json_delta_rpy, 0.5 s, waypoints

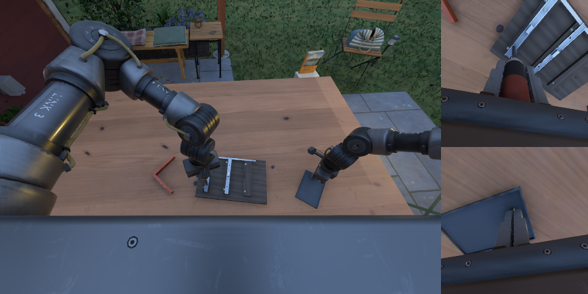R 384 -427 15, -1 0 -100, 79 -62 -1, 2. L 346 61 152, 1 0 -100, 34 -94 0, 31. Base. Head 0 60. Camera 116 0 754, 50 0 -87, 0 -100 0

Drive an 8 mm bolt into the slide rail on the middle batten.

{"right": {"position": {"x": 0.1, "y": -0.1, "z": -2.2}, "rotation": {"roll": 0.0, "pitch": 0.1, "yaw": 0.0}, "grip": 0.00}, "left": {"position": {"x": 0.4, "y": -0.3, "z": -1.6}, "rotation": {"roll": 0.0, "pitch": 0.1, "yaw": 0.0}, "grip": 0.09}, "head": {"pan": 0.1, "tilt": -0.1}}
